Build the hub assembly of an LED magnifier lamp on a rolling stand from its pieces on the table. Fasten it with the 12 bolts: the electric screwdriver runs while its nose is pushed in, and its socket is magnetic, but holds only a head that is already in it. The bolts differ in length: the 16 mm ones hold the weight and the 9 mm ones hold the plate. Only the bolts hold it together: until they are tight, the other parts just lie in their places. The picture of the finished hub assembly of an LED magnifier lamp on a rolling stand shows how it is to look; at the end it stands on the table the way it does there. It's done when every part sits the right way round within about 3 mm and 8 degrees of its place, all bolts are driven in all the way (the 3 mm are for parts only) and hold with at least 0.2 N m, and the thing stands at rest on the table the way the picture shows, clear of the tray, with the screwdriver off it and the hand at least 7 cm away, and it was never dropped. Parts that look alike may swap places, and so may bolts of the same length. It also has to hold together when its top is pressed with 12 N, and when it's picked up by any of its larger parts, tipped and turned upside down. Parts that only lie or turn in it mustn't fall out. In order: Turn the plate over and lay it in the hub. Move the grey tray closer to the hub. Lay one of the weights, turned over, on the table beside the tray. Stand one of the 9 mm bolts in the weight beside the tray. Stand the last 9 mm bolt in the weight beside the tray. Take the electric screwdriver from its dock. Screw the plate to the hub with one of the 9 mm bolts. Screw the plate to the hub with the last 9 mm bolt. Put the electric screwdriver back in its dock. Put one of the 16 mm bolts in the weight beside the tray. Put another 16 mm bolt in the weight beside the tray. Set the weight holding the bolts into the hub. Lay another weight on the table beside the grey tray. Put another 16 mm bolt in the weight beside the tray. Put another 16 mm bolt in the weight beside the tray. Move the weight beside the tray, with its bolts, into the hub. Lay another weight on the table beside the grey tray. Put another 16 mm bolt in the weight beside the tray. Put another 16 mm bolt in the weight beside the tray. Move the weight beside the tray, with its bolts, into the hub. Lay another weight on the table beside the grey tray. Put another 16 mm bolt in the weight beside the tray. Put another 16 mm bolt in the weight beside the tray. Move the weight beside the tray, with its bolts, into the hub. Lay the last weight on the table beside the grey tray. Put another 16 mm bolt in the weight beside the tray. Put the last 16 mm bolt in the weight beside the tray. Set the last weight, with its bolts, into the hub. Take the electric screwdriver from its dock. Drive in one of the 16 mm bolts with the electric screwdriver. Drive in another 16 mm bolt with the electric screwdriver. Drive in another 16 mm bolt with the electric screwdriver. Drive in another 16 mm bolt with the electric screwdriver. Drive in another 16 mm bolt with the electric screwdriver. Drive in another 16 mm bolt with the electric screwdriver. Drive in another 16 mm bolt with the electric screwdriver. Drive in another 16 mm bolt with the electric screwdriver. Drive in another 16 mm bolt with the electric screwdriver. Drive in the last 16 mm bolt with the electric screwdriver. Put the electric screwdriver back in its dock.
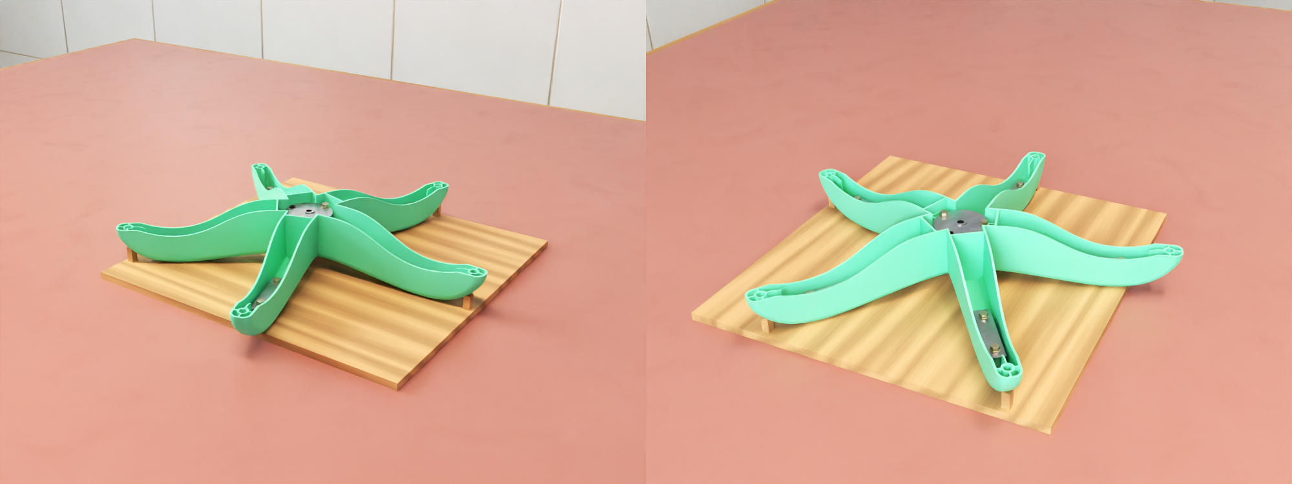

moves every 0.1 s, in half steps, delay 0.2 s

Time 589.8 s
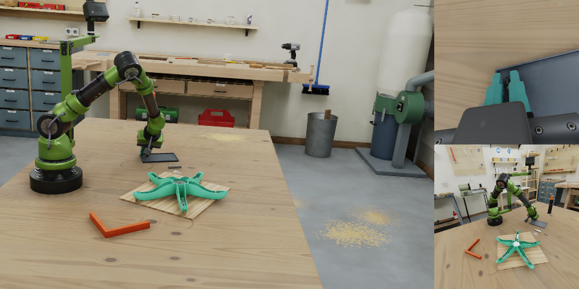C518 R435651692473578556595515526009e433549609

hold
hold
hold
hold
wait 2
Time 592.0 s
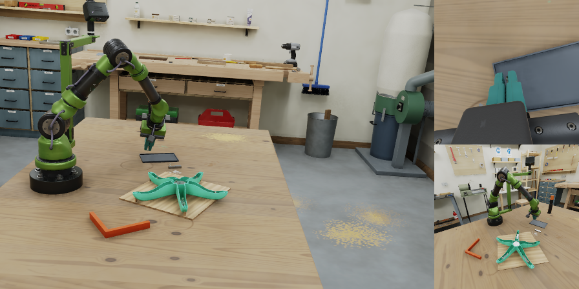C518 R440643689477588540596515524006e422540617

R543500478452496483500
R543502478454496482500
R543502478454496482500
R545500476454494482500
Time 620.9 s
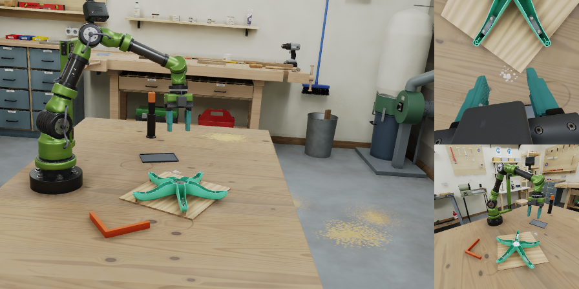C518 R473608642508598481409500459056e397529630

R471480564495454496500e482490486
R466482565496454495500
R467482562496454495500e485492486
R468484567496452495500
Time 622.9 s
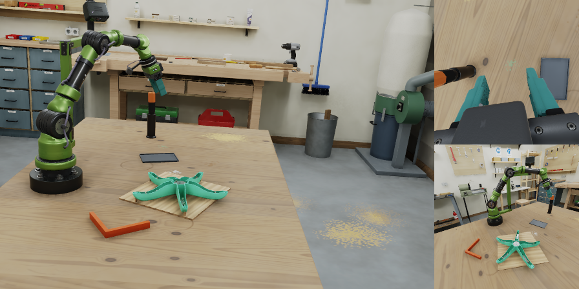C518 R445593731536591521551499414056e399537645

R454500575505466496500e510536537
R454502569505470496500e512536536
R464502555503476498500
R473502538502482499500e504524522
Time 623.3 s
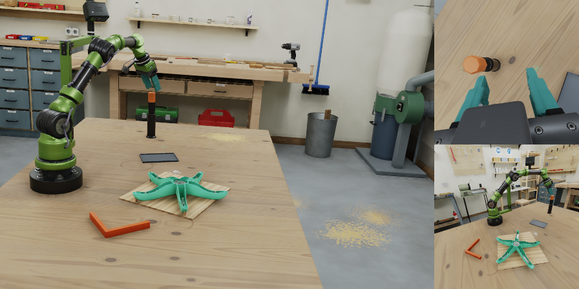C518 R434593749531589532572500431056e402545654

R484502522502490499500
hold
R497500502
hold
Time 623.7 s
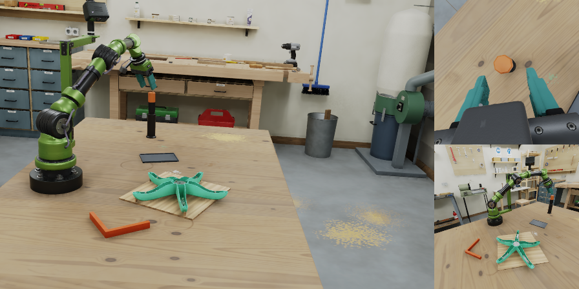C518 R429593758528588537581499441056e403550659

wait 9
R501502502
R502506503
R505514506500498500500
R506528511
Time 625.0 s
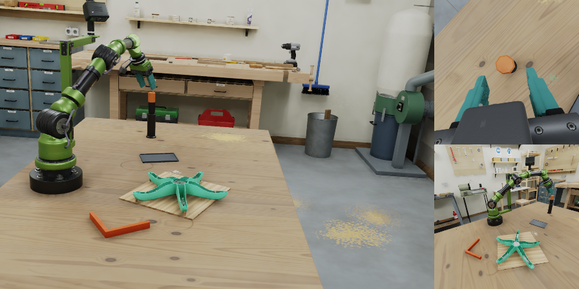C518 R428593758528588538581499442056e403551659

R507540512498498501500
R506550511497498502500
R506554508495498504500
R505554506494500505500
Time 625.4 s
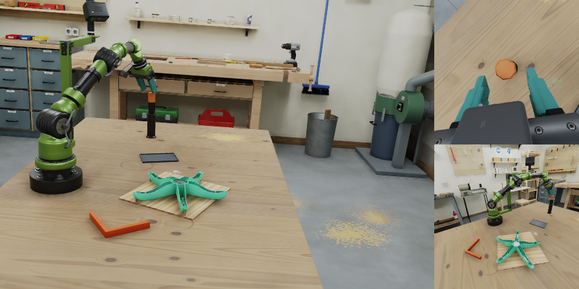C518 R430599760527589538582499443056e404553661

R504548505495500504500
R502540506497500502500
R504532509
R504526509
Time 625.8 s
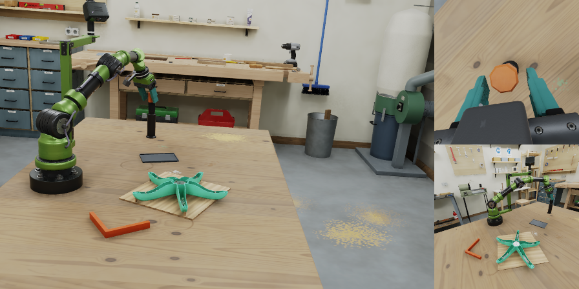C518 R431611762524591534582500443056e405559665

R506522508
R505518506
R504512505
hold
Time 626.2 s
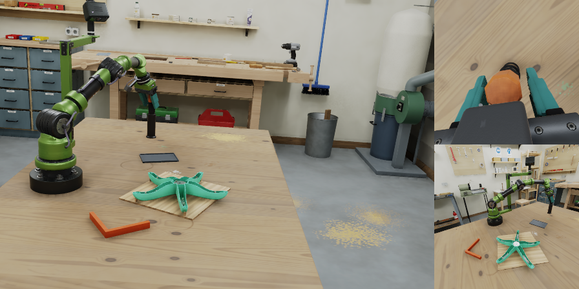C518 R432617763524591534582500443056e406563667

R501502502
hold
hold
hold
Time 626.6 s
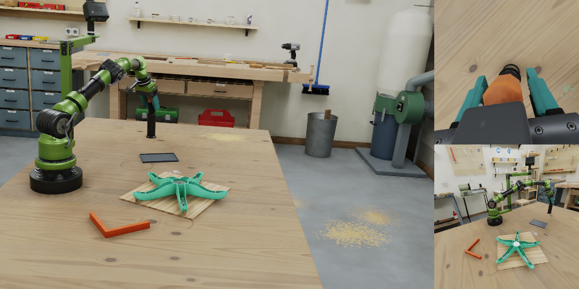C518 R432619764524591534582500443056e406564668

hold
R500500500500500500492
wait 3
R500500500500500500492
R500500500500500500492
R500500500500500500492
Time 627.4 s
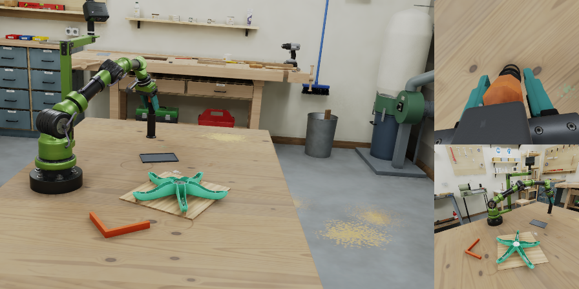C518 R432619764524591534582500443048e406564668

R500500500500500500492
R499500498500500500492
hold
hold
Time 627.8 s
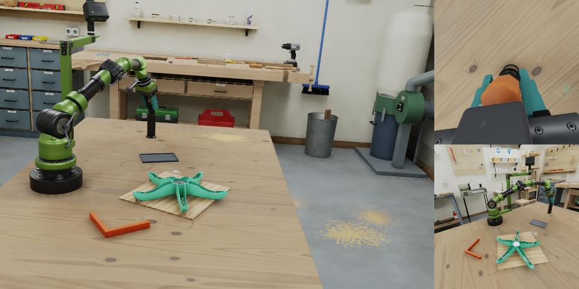C518 R432619764524591534582500443037e406564668

hold
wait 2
R500500500498500501500
hold
hold
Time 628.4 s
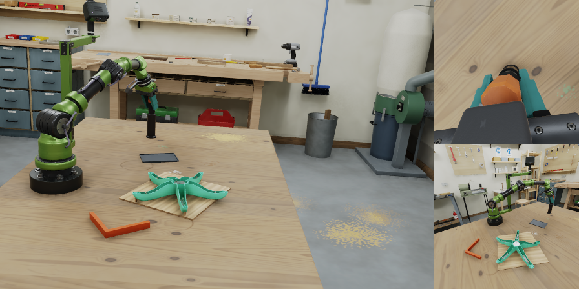C518 R432619764524591534582500443037e406564668

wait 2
R500496500
R500490500
R500480500
R501470502e504502499
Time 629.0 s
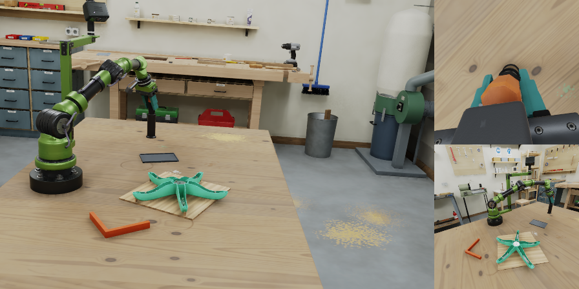C518 R432619764523591533582500443037e406565668

R502466499
R501468494
R495468494
R494470492
